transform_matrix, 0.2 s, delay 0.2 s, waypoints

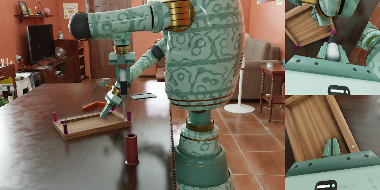R 463 64 26, 45 38 -81, 64 -77 -1, 4. L 327 98 217, 1 -2 -100, -95 -30 0, 32. Base. Camera -227 1250 483, 36 -90 -26, -93 -37 -3
right matrix: 0.630 0.636 0.446 0.463 0.512 -0.772 0.377 0.064 0.584 -0.009 -0.812 0.026; gripper: 0.004
left matrix: 0.298 -0.954 0.007 0.327 -0.954 -0.298 -0.021 0.098 0.023 0.000 -1.000 0.217; gripper: 0.032
base: 0.000 0.000 0.000

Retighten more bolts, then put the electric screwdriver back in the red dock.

right matrix: 0.628 0.640 0.442 0.463 0.516 -0.768 0.378 0.064 0.582 -0.009 -0.813 0.024; gripper: 0.007
left matrix: 0.298 -0.955 0.006 0.327 -0.954 -0.298 -0.024 0.098 0.024 0.002 -1.000 0.218; gripper: 0.022
